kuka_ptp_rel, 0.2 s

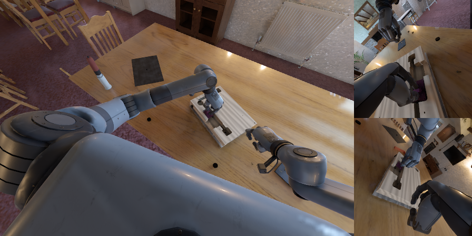R joints 84 104 -142 144 -21 -34 87, 378 -234 127, 16 -15 -98, 85 52 6, 1, tips 17 34 107, 25 59 109, 6 44 75, -13 40 67. L joints 37 24 -45 95 69 -79 -55, 499 -22 75, 7 4 -100, 32 95 6, 0, tips 16 -35 124, 24 -55 125, 6 -44 70, -13 -41 62. Torso joints 672. Base. Head 21 62. Camera 110 23 647, 44 17 -88, 36 -93 0

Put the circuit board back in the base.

R: PTP_REL {A1 0.00, A2 0.01, A3 -0.02, A4 0.07, A5 0.00, A6 -0.08, A7 -0.04}
R: GRIP(0.6)
L: PTP_REL {A1 -0.24, A2 -0.07, A3 -0.22, A4 -0.39, A5 -0.16, A6 0.42, A7 -0.41}
